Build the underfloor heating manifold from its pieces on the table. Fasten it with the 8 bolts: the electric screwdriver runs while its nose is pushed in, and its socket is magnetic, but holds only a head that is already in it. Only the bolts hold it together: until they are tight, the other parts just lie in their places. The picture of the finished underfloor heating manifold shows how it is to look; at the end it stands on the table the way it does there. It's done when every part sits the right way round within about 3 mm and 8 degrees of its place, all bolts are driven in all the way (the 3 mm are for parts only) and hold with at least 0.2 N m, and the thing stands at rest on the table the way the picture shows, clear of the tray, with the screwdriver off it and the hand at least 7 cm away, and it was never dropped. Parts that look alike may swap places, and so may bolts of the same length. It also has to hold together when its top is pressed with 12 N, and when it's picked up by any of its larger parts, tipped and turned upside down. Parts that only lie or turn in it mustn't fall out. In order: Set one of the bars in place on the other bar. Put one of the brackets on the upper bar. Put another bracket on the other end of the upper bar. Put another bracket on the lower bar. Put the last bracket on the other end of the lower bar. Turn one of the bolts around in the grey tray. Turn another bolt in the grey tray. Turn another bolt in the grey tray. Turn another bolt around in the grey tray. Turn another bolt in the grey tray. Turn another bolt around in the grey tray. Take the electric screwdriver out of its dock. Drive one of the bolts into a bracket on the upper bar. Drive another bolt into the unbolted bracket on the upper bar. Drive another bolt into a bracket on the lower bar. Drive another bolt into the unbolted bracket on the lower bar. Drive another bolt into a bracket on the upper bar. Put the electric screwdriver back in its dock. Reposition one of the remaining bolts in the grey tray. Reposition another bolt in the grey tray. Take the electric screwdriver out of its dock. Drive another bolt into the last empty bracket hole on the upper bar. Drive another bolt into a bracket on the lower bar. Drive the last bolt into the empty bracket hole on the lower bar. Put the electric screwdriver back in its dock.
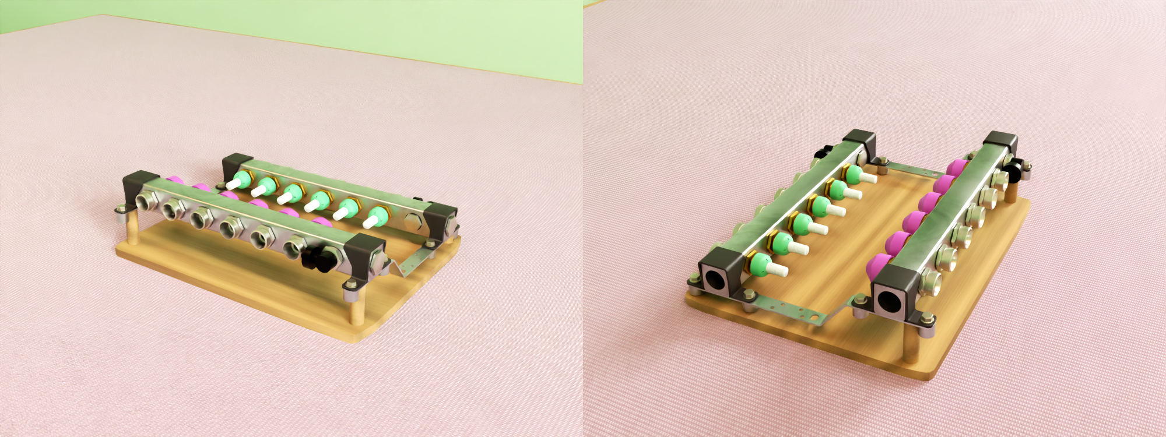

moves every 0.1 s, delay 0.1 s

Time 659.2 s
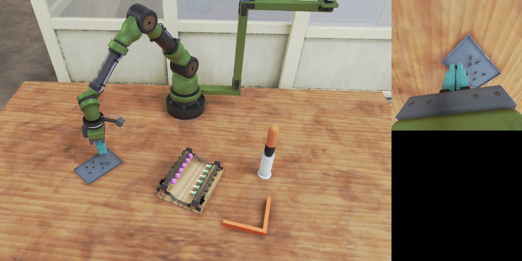C542 R417713456500600500496500400006e462604494

R503505502500538500500
R503507502500533500500
R502512502500525500500
R501514502500517500500
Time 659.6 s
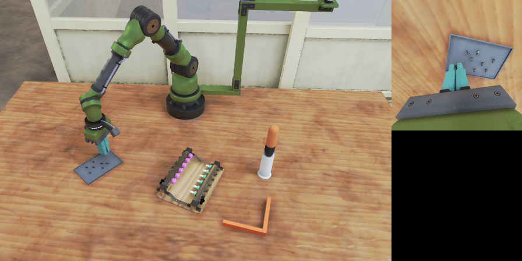C542 R417715457500600500453500412006e464605490

R500511501
R500506499500502500500
R500503499
hold
